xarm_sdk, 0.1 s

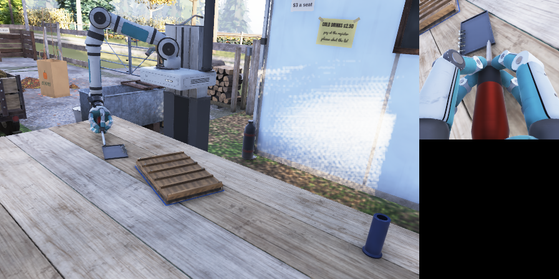R 476 -3 815, 40 83 -38, 4 -43 -90, 20, tips 0 -19 145, 18 -6 145, 11 15 145, -10 14 145, -17 -6 146. Base. Camera 1209 1268 1293, -73 -59 -34, -65 76 5
arm.set_servo_cartesian([476.0, -3.5, 815.4, -112.8, -12.2, -20.8])
arm.set_gripper_position(109)
arm.move_thumb(0.0, -18.6, 145.4)
arm.move_index(17.8, -5.6, 145.5)
arm.move_middle(10.6, 14.6, 145.5)
arm.move_ring(-10.4, 14.4, 145.4)
arm.move_little(-17.4, -5.5, 145.9)
base.move(0.0, 0.0, 0.0)

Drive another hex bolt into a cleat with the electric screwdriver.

arm.set_servo_cartesian([476.6, -3.1, 815.4, -112.9, -12.2, -20.8])
arm.set_gripper_position(28)
arm.move_thumb(2.0, -0.6, 134.4)
arm.move_index(-8.2, 7.5, 125.5)
arm.move_middle(-2.5, -7.3, 129.4)
arm.move_ring(7.2, -7.7, 125.4)
arm.move_little(7.6, 1.5, 129.9)
base.move(0.0, 0.1, 0.0)
